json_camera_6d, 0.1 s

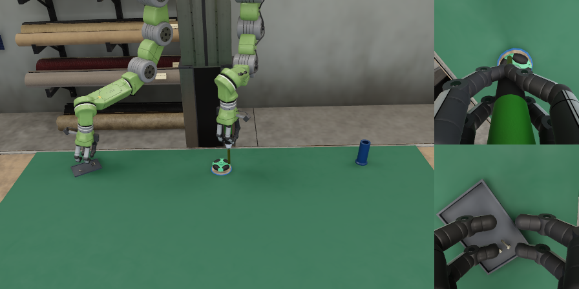R -554 61 1638, -17 81 55, 7 -55 83, 18, tips 18 -17 131, 18 17 130, -18 17 131, -18 -17 131. L 46 -18 1513, 3 82 58, -52 50 -69, 0, tips 21 3 143, 18 -6 145, -18 -2 143, -18 7 144. Base. Camera 963, -3 -83 -55
{"right": {"position": [-0.554, 0.061, 1.638], "rotation": [-0.983, -0.181, -0.043, 0.065, -0.553, 0.831], "gripper": 0.018, "thumb": [0.018, -0.017, 0.131], "index": [0.018, 0.017, 0.130], "middle": [-0.018, 0.017, 0.131], "ring": [-0.018, -0.017, 0.131]}, "left": {"position": [0.046, -0.018, 1.513], "rotation": [0.853, 0.278, -0.442, -0.521, 0.505, -0.688], "gripper": 0.000, "thumb": [0.021, 0.003, 0.143], "index": [0.018, -0.006, 0.145], "middle": [-0.018, -0.002, 0.143], "ring": [-0.018, 0.007, 0.144]}, "base": [0.000, 0.000, 0.000]}

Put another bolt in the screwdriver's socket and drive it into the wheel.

{"right": {"position": [-0.554, 0.066, 1.638], "rotation": [-0.985, -0.156, -0.078, 0.022, -0.553, 0.833], "gripper": 0.017, "thumb": [0.018, -0.016, 0.131], "index": [0.018, 0.017, 0.131], "middle": [-0.018, 0.017, 0.131], "ring": [-0.018, -0.017, 0.131]}, "left": {"position": [0.047, -0.015, 1.517], "rotation": [0.853, 0.280, -0.441, -0.521, 0.509, -0.685], "gripper": 0.000, "thumb": [0.019, -0.022, 0.124], "index": [0.018, 0.037, 0.109], "middle": [-0.018, 0.035, 0.111], "ring": [-0.018, -0.034, 0.111]}, "base": [0.000, 0.000, 0.000]}
